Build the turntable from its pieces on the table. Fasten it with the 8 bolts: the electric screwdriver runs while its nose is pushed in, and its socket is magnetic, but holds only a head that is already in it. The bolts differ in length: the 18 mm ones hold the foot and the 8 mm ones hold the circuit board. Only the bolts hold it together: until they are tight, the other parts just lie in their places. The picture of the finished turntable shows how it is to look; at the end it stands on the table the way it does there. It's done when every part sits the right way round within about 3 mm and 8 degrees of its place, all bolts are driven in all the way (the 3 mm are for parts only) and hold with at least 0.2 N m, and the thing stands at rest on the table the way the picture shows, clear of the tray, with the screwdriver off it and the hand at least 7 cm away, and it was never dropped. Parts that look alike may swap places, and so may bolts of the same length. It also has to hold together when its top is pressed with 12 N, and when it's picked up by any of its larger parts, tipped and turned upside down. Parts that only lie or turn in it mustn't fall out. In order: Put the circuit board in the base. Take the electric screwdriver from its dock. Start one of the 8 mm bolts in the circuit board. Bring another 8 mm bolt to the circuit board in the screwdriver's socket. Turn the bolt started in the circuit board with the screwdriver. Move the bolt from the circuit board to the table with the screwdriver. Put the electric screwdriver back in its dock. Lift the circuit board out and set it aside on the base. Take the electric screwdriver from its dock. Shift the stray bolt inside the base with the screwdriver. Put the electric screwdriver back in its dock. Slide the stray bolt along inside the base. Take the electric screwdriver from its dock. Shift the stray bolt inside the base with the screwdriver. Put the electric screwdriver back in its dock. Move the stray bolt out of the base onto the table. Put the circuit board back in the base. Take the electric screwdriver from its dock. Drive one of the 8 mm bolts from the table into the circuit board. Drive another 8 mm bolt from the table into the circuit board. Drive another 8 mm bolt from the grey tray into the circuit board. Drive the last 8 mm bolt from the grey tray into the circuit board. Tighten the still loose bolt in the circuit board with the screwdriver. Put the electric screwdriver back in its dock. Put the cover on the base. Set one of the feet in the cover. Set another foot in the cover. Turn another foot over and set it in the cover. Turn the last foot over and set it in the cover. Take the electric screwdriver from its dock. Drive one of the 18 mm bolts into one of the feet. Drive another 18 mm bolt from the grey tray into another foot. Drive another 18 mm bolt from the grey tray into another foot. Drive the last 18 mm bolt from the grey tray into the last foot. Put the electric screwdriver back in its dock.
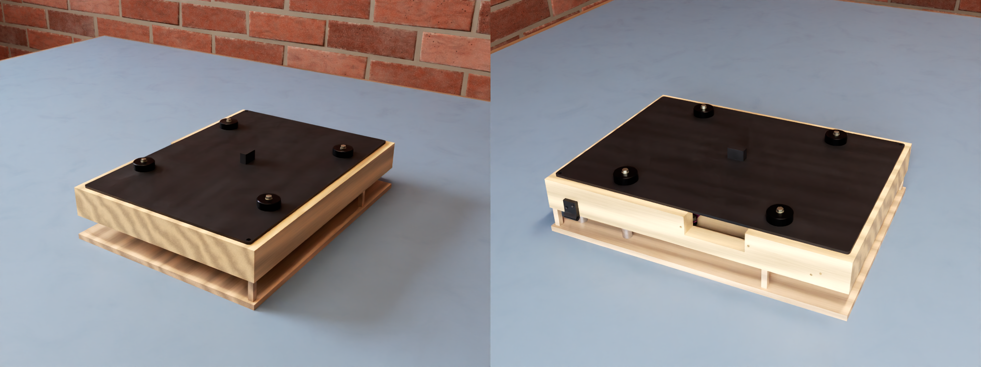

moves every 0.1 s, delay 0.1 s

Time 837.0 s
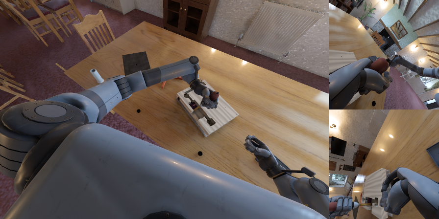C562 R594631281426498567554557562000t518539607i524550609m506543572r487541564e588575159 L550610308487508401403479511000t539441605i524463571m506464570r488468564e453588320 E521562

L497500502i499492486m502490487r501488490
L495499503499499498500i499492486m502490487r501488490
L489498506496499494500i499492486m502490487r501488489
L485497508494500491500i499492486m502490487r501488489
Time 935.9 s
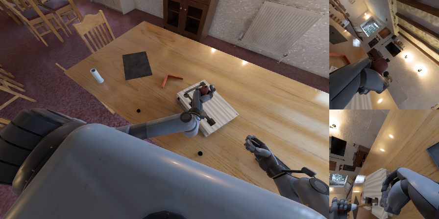C562 R594631281426498567554557562000t518539607i524550609m506543572r487541564e588575159 L557606332590496544544504411000t538441605i524463570m506464569r488467563e439617276 E521562

L500498500i498493487m502488492r502489490
L500495499i498493487m502489491r502489490
L500493499500501500500i498493487m502489491r502489490
L500492498500505500500i498493487m503489491r502489489
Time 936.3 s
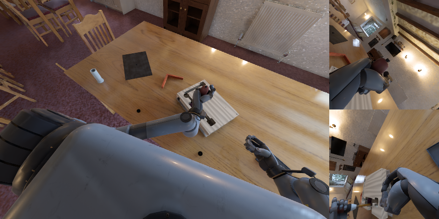C562 R594631281426498567554557562000t518539607i524550609m506543572r487541564e588575159 L557605332590496544544504410000t538441605i524463570m506464569r488467563e438617276 E521562

L500494496500509500500i498493487m503489491r502489489
L500496495500513501500i498493487m503489491r502489489
L500497494500516501500i498493487m503489492r502489489
L500498493500518501500i498493487m502488492r502489490
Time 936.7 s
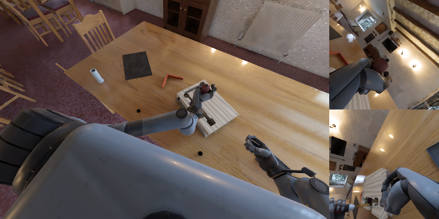C562 R594631281426498567554557562000t518539607i524550609m506543572r487541564e588575159 L558603330595496530530504405000t538441605i524463570m506464569r488467563e431614282 E521562

L500497493500519500500i498493487m502488492r502489490
L499498494500519500500i498493487m502489491r502489489
L499499494500519501500i498493487m503489491r502489489
L498500494500519501500i498493487m503489491r502489489
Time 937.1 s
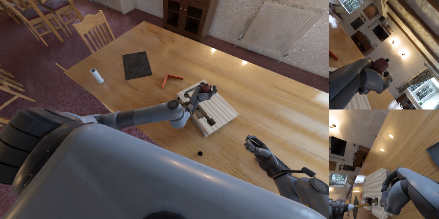C562 R594631281426498567554557562000t518539607i524550609m506543572r487541564e588575159 L558603326600495502502504400000t538441605i524463570m506464569r488467563e423606292 E521562

L498500494500518501500i498493487m503489491r502489489
L498500494500518501500i498493487m503489491r502489489
L498500494501519501500i498493487m503489491r502489489
L497500494501519501500i498493487m503489492r502489489
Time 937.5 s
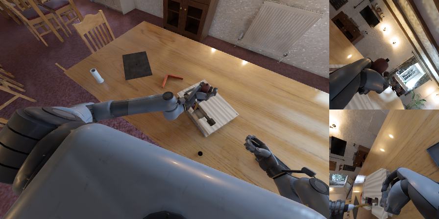C562 R594631281426498567554557562000t518539607i524550609m506543572r487541564e588575159 L557603323597495474475504403000t538441605i524463570m506464569r488467563e418599300 E521562

L496499494500519501500i498493487m503488492r502489490
L495499495500518501500i498493487m503488492r502489490
L495499495500518501500i498493487m503489491r502489489
L495499496501519501500i498493487m503489491r502489489
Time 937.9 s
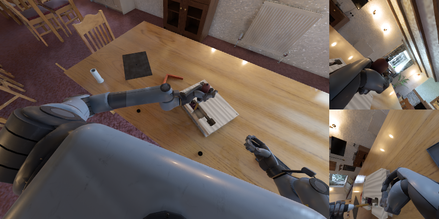C562 R594631281426498567554557562000t518539607i524550609m506543572r487541564e588575159 L556603319586496448449503414000t538441605i524463570m506464569r488467563e417595303 E521562

L495500496501519500500i498493487m503489491r502489489
L495500496501518500500i498493487m503489491r502489489
L495500496501518500500i498493487m503489491r502489489
L494499496501518501500i498493487m503489492r502489489e513501507
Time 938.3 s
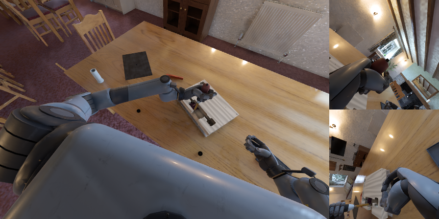C562 R594631281426498567554557562000t518539607i524550609m506543572r487541564e588575159 L553603317568496426427504432000t538441605i524463570m506464569r488467563e421595306 E521562

L494500497500518501500i498493487m503488492r502489489
L494500498500519501500i498493487m503488492r502489489
L494499498501519500500i498493487m503489491r502489489
L495499498501518500500i498493487m503489491r502489489
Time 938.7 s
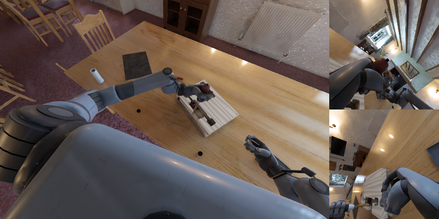C562 R594631281426498567554557562000t518539607i524550609m506543572r487541564e588575159 L550603315544496411411503455000t538441605i524463570m506464569r488467563e428595310 E521562

L496499497501518502500i498493487m503489491r502489489
L499499495502517505500i498492487m503489491r502489489
L503500494502516507500i498492487m503489492r502489489
L506501493503516508500i498493487m503489492r502489489
